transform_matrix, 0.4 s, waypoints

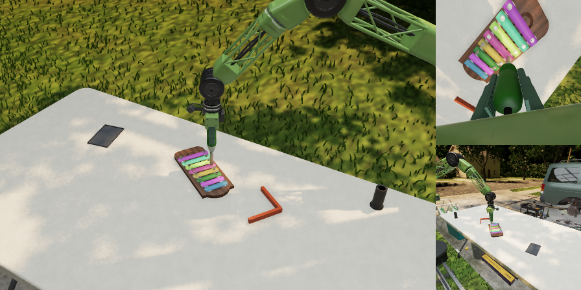R 1018 110 137, 0 0 -100, 14 -99 0, 36. Base. Camera 812 1473 1123, 11 -80 -59, -99 -14 1
matrix: 0.991 0.137 0.000 1.018 0.137 -0.991 0.002 0.110 0.001 -0.002 -1.000 0.137; gripper: 0.036
base: 0.000 0.000 0.000

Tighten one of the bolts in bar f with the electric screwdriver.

matrix: 0.991 0.135 -0.005 1.017 0.135 -0.991 0.001 0.109 -0.005 -0.001 -1.000 0.134; gripper: 0.020
